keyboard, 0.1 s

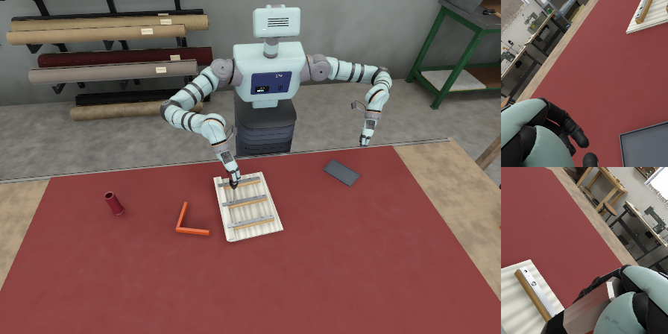R -54 778 639, 6 100 1, 46 -2 -89, 24, tips 5 21 103, 20 58 106, 4 57 105. L 489 810 855, 0 100 0, 21 0 98, 2, tips 15 -29 91, 15 -51 91, 6 -36 63. Base. Camera 981, 1 75 66, 100 -1 0

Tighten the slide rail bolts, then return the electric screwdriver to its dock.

R> a1 f1 x15
